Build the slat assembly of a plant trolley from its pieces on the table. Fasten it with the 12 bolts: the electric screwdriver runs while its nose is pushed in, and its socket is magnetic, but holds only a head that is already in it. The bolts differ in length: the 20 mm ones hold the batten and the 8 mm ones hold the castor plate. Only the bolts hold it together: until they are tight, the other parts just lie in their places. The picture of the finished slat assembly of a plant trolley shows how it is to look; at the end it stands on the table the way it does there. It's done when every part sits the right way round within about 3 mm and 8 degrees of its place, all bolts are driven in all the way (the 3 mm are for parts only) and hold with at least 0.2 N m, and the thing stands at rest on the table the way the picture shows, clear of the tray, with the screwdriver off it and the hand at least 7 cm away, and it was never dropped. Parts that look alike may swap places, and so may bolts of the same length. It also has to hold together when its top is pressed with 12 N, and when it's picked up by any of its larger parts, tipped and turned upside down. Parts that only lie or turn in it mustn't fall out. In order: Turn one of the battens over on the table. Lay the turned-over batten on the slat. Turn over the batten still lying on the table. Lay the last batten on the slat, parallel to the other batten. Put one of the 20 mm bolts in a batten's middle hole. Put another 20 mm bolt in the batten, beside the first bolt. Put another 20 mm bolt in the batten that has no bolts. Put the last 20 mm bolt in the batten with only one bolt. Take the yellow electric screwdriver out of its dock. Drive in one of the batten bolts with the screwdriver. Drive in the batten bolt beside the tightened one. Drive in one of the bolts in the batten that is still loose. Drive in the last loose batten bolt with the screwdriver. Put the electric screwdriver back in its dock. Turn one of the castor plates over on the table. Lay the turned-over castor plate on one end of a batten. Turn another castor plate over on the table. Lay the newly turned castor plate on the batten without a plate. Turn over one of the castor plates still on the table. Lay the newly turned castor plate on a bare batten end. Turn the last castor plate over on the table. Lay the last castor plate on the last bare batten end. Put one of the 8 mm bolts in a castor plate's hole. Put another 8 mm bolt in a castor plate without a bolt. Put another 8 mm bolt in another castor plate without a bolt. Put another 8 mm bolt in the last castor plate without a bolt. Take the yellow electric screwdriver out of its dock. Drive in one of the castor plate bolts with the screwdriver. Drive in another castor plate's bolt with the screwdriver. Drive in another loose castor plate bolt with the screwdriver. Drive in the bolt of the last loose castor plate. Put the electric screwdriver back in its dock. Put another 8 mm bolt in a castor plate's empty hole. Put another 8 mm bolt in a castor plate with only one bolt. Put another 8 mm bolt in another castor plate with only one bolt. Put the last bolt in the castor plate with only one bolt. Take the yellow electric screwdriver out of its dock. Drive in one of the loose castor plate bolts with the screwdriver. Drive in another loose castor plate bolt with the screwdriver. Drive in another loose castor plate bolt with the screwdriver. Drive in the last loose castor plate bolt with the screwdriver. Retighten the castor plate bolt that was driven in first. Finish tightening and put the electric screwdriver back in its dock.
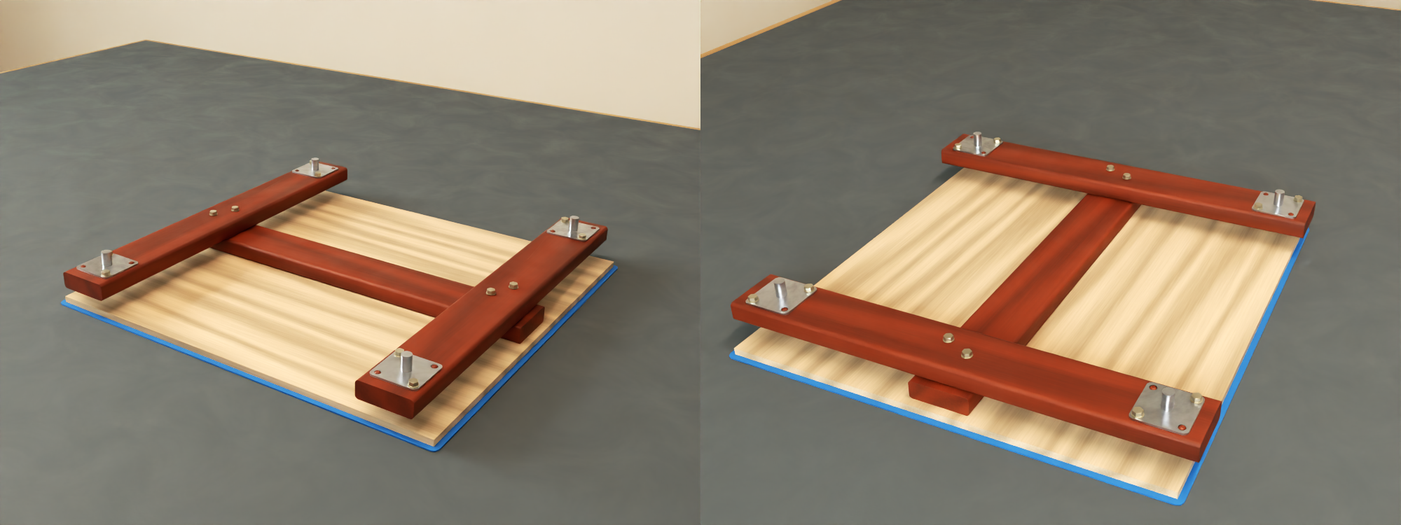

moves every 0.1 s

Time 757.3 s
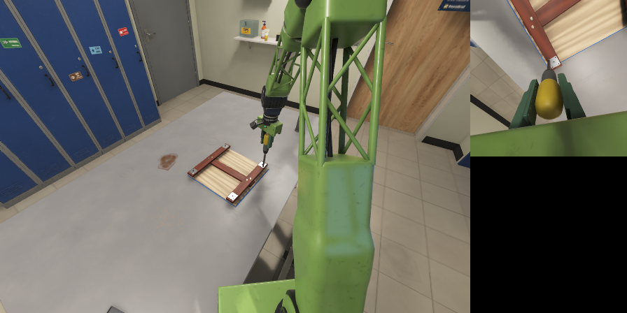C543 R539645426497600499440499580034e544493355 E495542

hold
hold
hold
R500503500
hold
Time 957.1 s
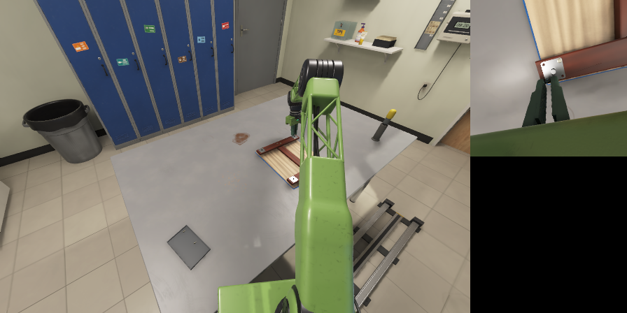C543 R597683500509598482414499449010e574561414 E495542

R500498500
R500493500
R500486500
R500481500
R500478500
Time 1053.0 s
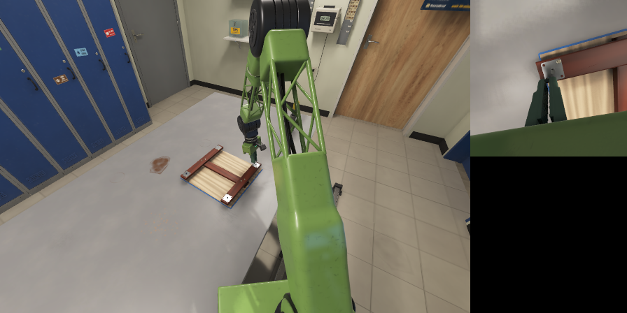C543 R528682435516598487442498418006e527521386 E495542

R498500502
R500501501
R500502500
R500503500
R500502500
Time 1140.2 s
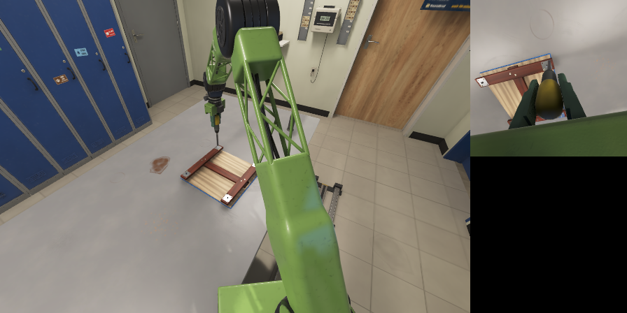C543 R475645471498600503558499582034e508519380 E495542

R500504500
hold
R500505500
hold
hold
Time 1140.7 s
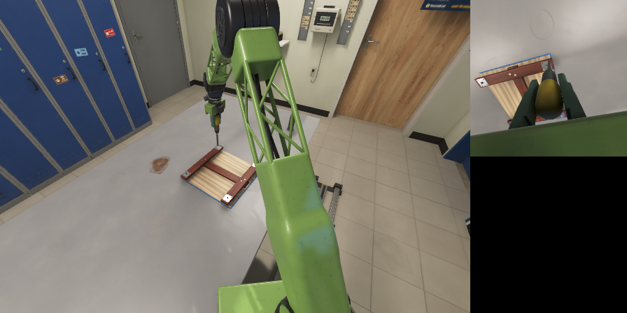C543 R475646471498600503558499582034e508519380 E495542

hold
hold
hold
R500505500
hold
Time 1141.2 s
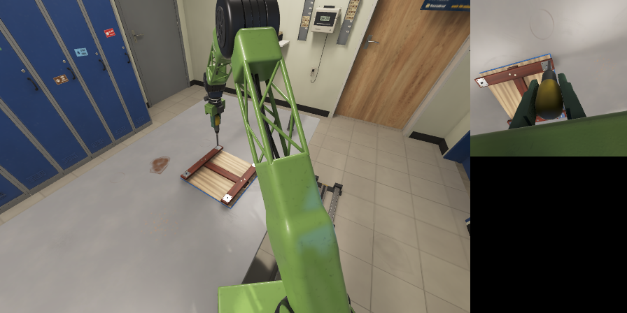C543 R475646471498600503558499582034e508519380 E495542

hold
hold
hold
hold
hold
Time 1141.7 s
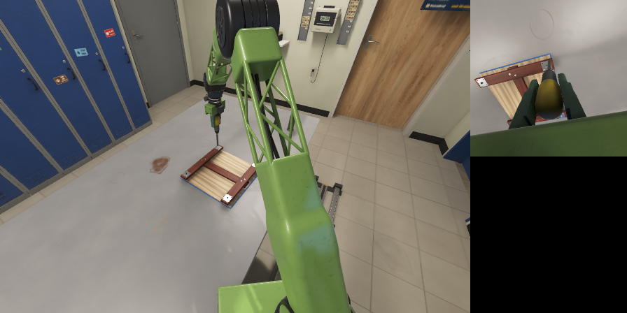C543 R475646471498600503558499582034e508519380 E495542

hold
hold
hold
hold
hold
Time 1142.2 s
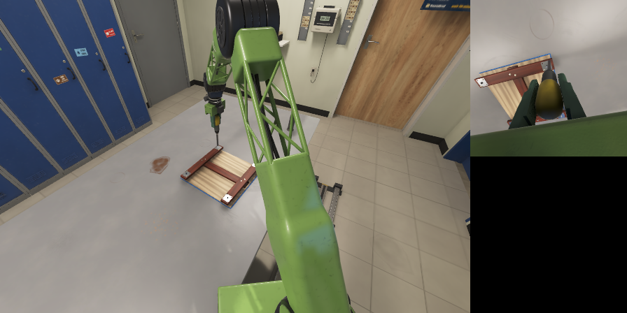C543 R475646471498600503558499582034e508519380 E495542

hold
hold
hold
hold
hold
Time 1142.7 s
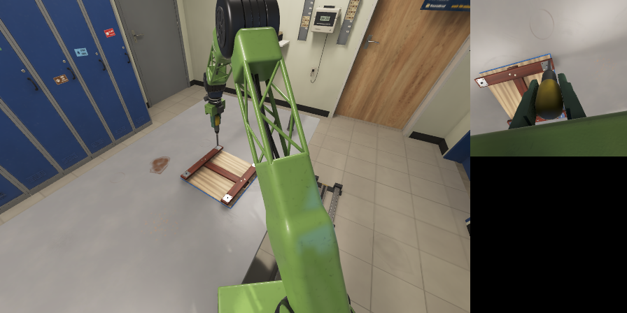C543 R475646471498600503558499582034e508519380 E495542

hold
hold
hold
hold
hold
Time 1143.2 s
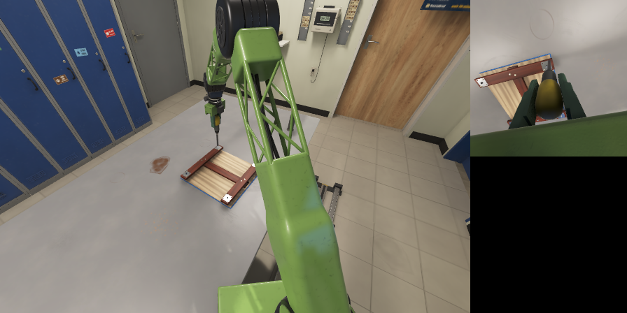C543 R475646471498600503558499582034e508519380 E495542

hold
hold
hold
hold
hold
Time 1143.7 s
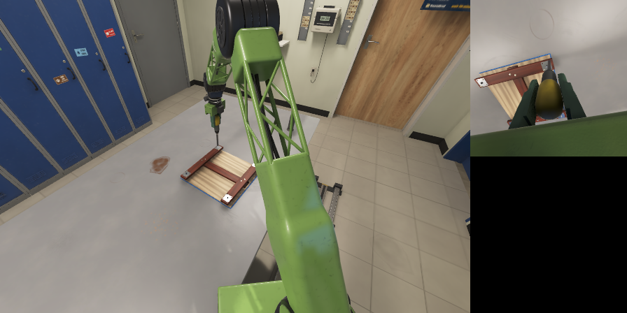C543 R475646471498600503558499582034e508519380 E495542

hold
hold
hold
hold
hold
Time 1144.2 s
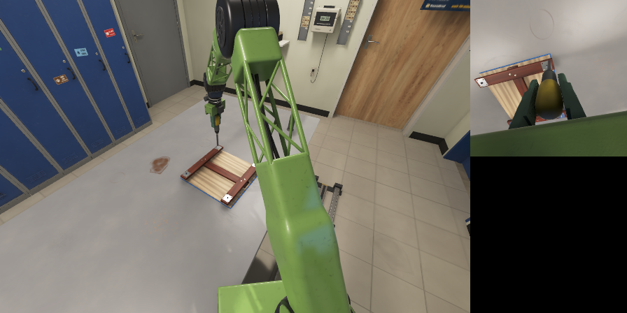C543 R475646471498600503558499582034e508519380 E495542

hold
hold
hold
hold
hold
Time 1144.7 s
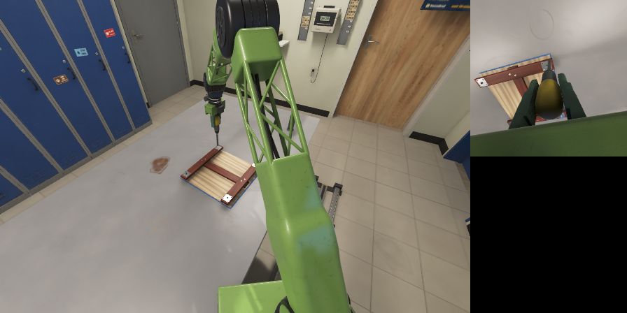C543 R475646471498600503558499582034e508519380 E495542

hold
hold
hold
hold
hold
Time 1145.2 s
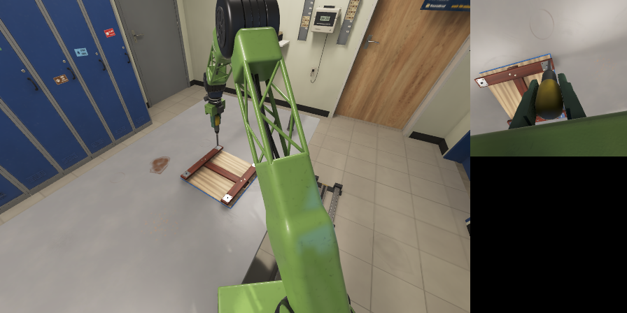C543 R475646471498600503558499582034e508519380 E495542

hold
hold
hold
hold
hold
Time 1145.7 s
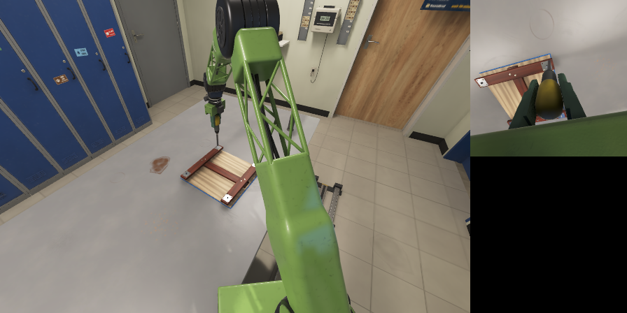C543 R475646471498600503558499582034e508519380 E495542

R499502500
R499500500
R499498500
R500496499
R500491498500499501500
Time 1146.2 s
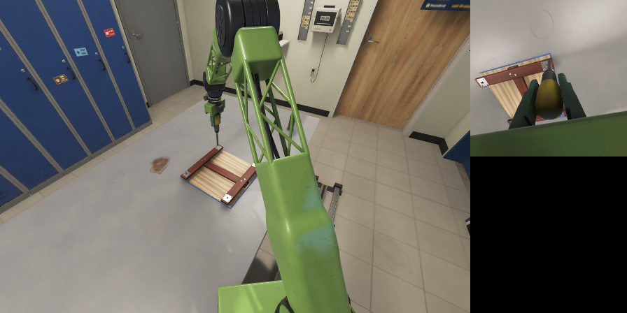C543 R475645471498600503558499582034e508518379 E495542

R501483495
R503482486500498500500
R506485472500495500500
R508488459499493500500
R509490453499492500500
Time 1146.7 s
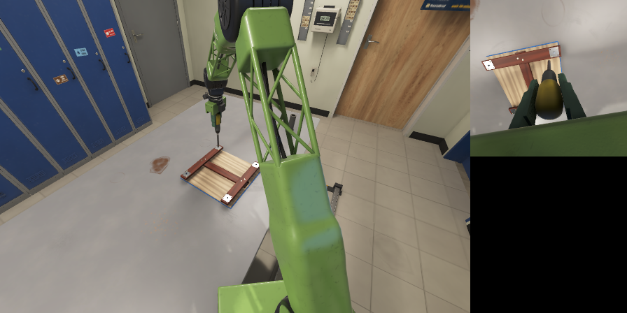C543 R478637456497600503550499586034e511509369 E495542

R509492452500492500500
R510494452500492500500
R511495452499492499500
R511497453499492499500
R510499453499491500500
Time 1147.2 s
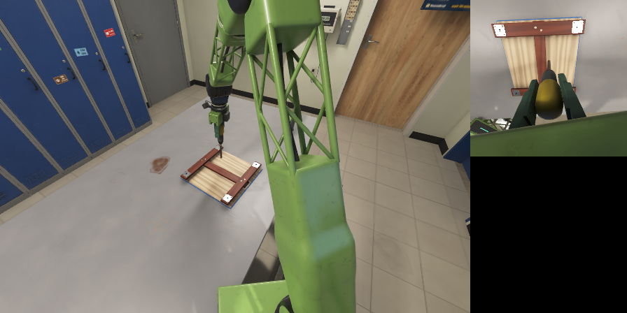C543 R483635430497600502536499593034e515495352 E495542

R510500453499491500500
R510502453499492500500
R510502453500492500500
R509502454500492500500
R508504454499492500500
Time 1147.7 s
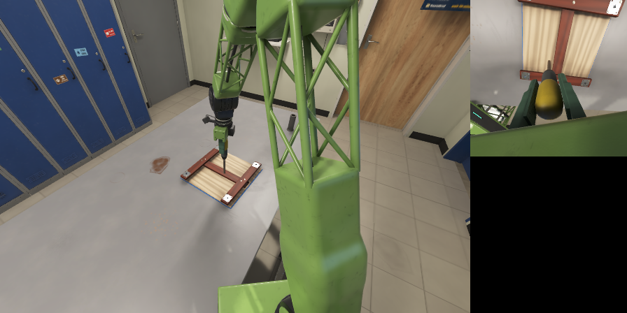C543 R489637403496600502521499598034e519486337 E495542

R509507455499492500500
R510509458500493499500
R509508464500494499500
R505506475499496500500
R503504485499497500500
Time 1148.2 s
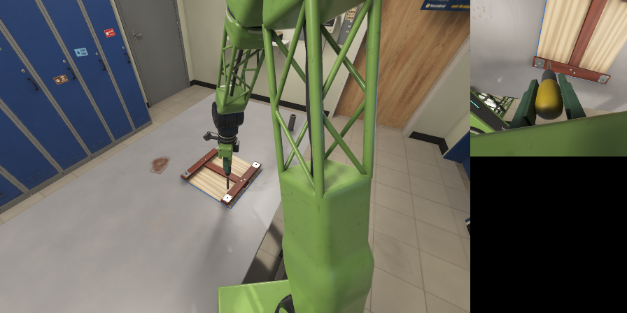C543 R493641385497600501510499599034e520482328 E495542

R501502493
hold
hold
hold
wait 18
R500499500500498500500
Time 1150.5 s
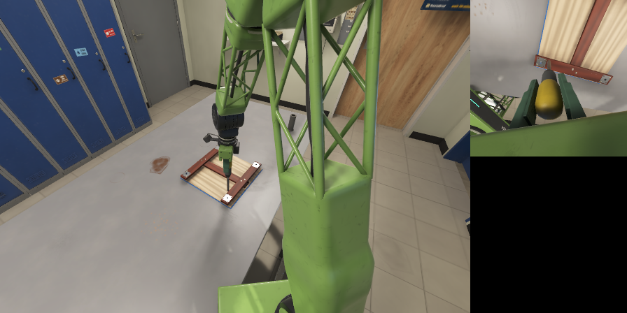C543 R493641383497600501509499600034e520481328 E495542

R499497500500494500500
R498496499500487500500
R497497499500479500500
R496500499500475500500
R497501499500473500500
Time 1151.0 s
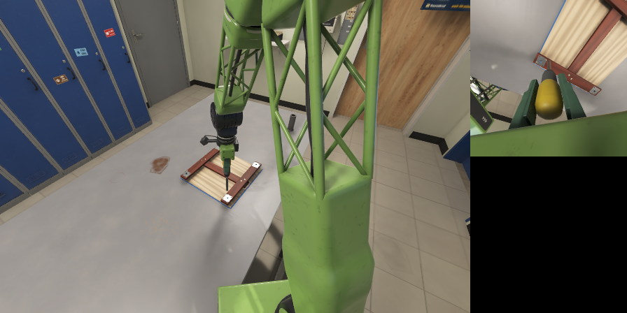C543 R492641383497600500479499598034e519481327 E495542

R497500499500472500500
R497500499500472500500
R497500500500472500500
R497500500500473500500
R497500499500476500500
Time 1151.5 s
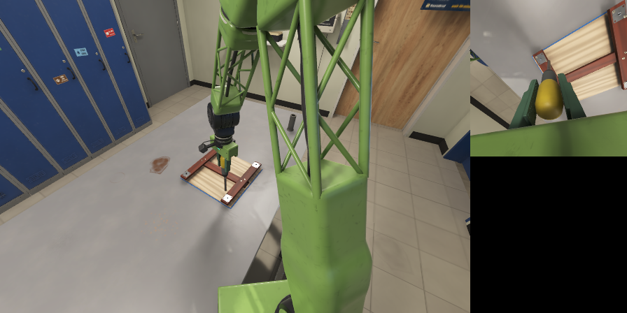C543 R491641383497600498431499572034e518482328 E495542

R498500499500482500500
R499499499500488500500
hold
hold
hold
hold
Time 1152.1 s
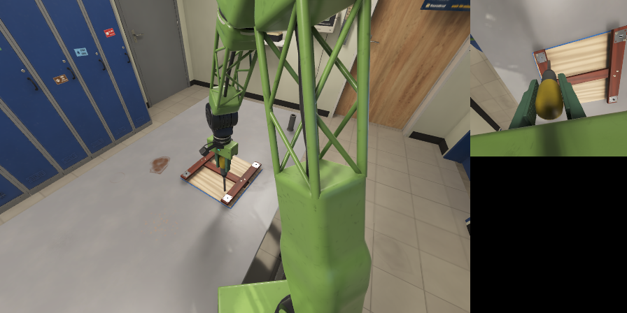C543 R490641383497600497418499558034e517482328 E495542

hold
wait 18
R501497501499501500500
R503492502498504500500
R505491504496510499500
R508494506492518498500
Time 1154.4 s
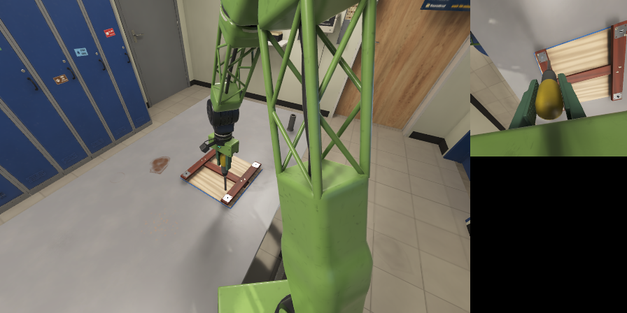C543 R491639384498600494423502564034e519482329 E495542

R509499508489523498500
R509500507489525498500
R509501507489525497500
R508503508489525497500
R508503508488526498500
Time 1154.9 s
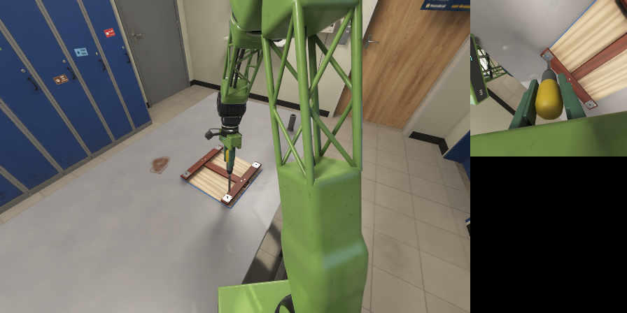C543 R496639388495597475461521590034e521487340 E495542

R508502507488526498500
R508503508489525498500
R508504508489525498500
R508504509488525498500
R507505510488525497500
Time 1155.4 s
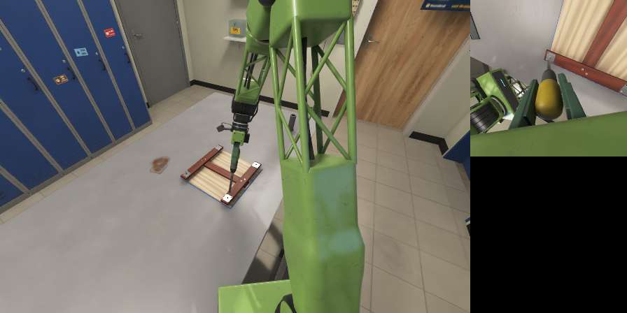C543 R500641392484590460504541591034e527493353 E495542

R507507510489525497500
R508507510489525498500
R507507509490521499500
R505506507493515499500
R503503503496510499500
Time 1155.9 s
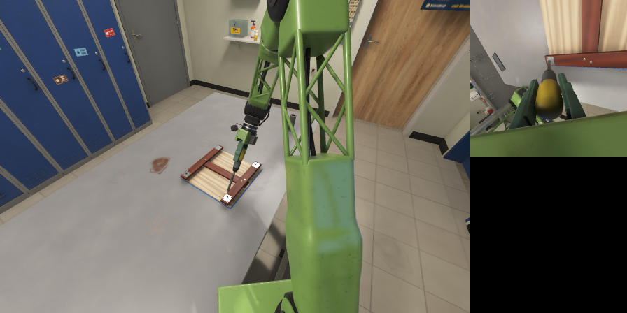C543 R504645398467582453544557569034e534499363 E495542

hold
R500500500
hold
hold
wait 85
R501500501
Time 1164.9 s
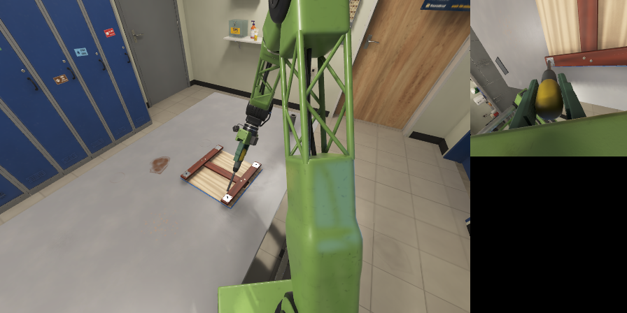C543 R504645398466582453547558567034e535500364 E495542

R502504504
R503507506
R501507504
R500505501
R499504499
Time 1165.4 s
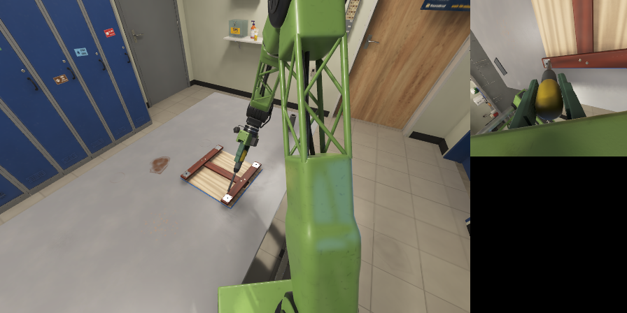C543 R505648400465581453547558566034e535502367 E495542

R499504498
hold
hold
hold
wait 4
R499499500
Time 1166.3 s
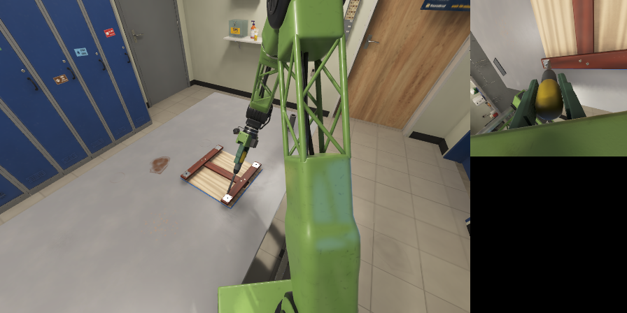C543 R504650399466582453547558567034e535503368 E495542

R499500499
R499500499
R499500499
R499501499
R500501499
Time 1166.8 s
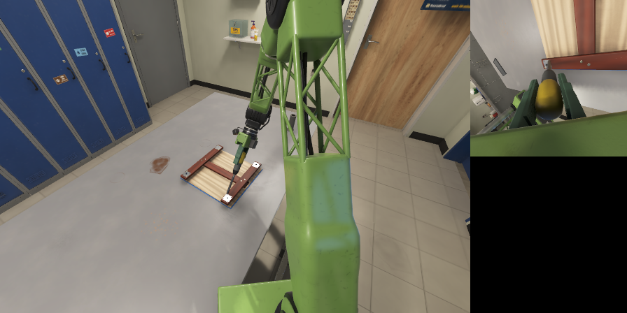C543 R504650399466582453547558567034e534503368 E495542

R500500499
R500500499
hold
R499501499
hold
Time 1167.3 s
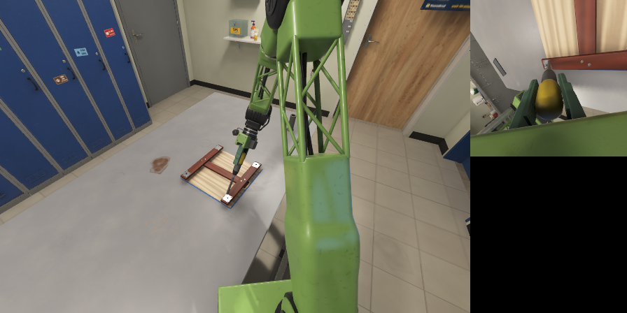C543 R503651398466582453547558567034e534503368 E495542

hold
hold
R500500500
R500501499
R499501499
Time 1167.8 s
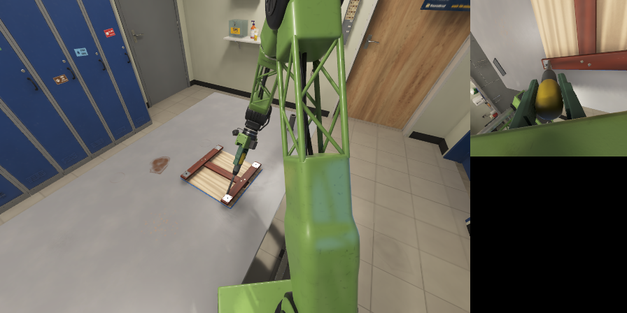C543 R503651398466581453547558567034e534503368 E495542

hold
R499501499
hold
hold
hold
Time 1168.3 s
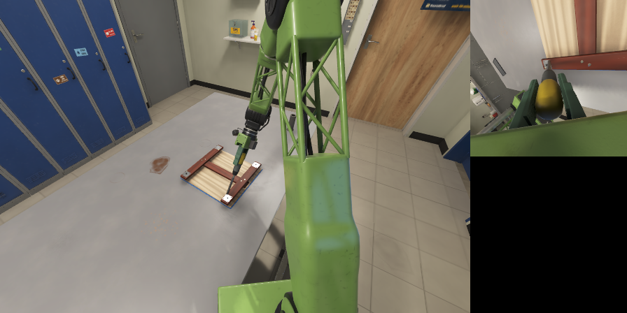C543 R503651398466582453547558567034e534503368 E495542

hold
hold
hold
hold
hold
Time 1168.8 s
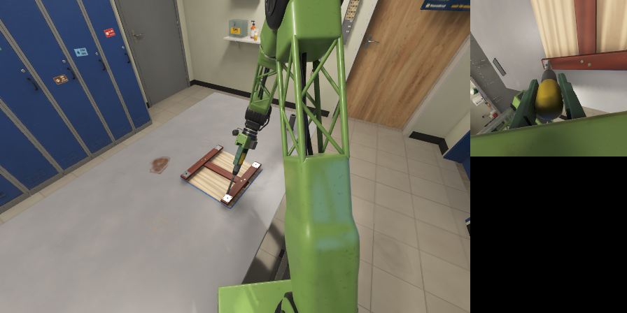C543 R503651398466582453547558567034e534503368 E495542

hold
hold
hold
hold
hold
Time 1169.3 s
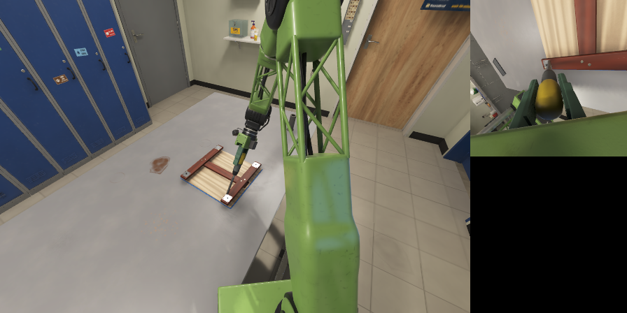C543 R503651398466582453547558567034e534503368 E495542

hold
hold
hold
hold
hold
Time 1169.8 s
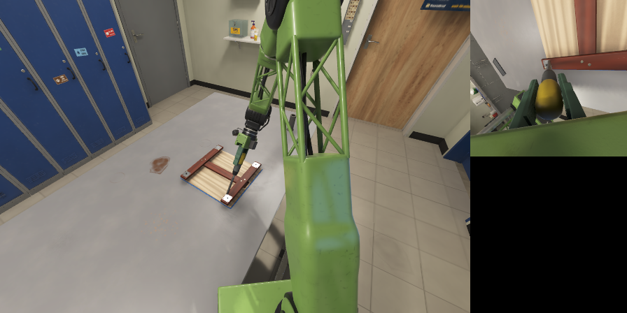C543 R503651398466582453547558567034e534503368 E495542

hold
hold
hold
hold
hold
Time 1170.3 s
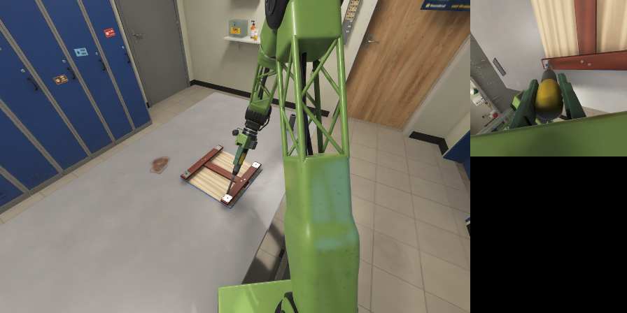C543 R503651398466582453547558567034e534503368 E495542

hold
hold
hold
hold
hold
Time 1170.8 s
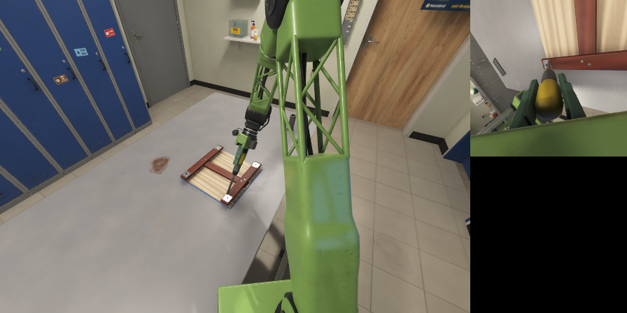C543 R503651398466582453547558567034e534503368 E495542

hold
hold
hold
hold
hold
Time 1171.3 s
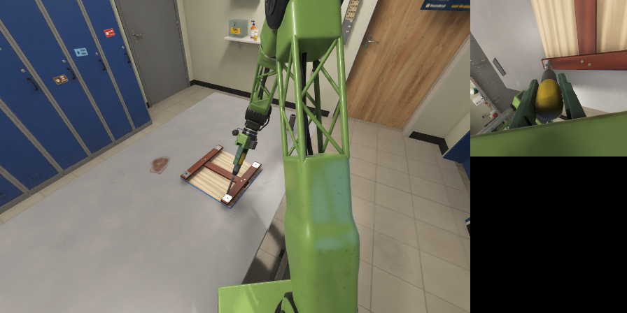C543 R503651398466582453547558567034e534503368 E495542

hold
hold
hold
hold
hold
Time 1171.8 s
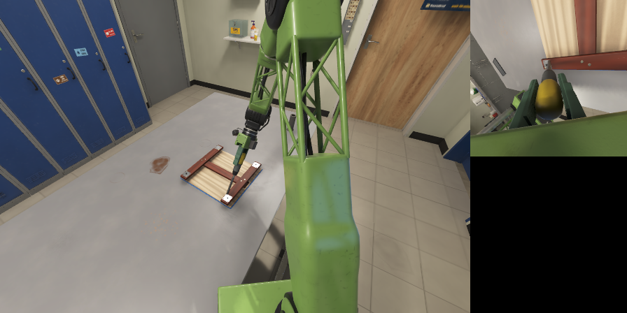C543 R503651398466582453547558567034e534503368 E495542

hold
hold
hold
hold
hold
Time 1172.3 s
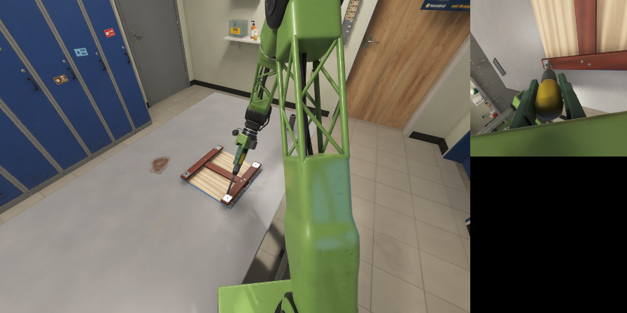C543 R503651398466582453547558567034e534503368 E495542

hold
hold
hold
hold
R498500498501500499500
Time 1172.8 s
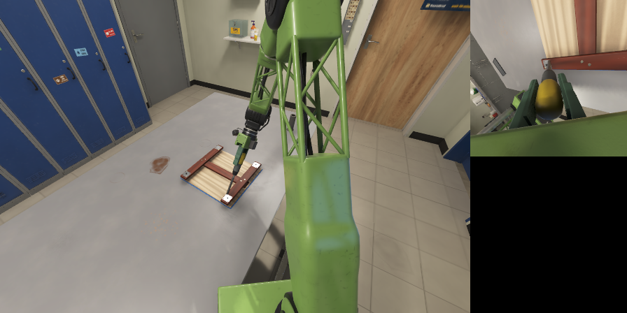C543 R503651398466582454547558567034e534503368 E495542

R497498497502500498500
R497498496503500498500
R497498496503501498500
R497498496502501498500
R497498497503500499500
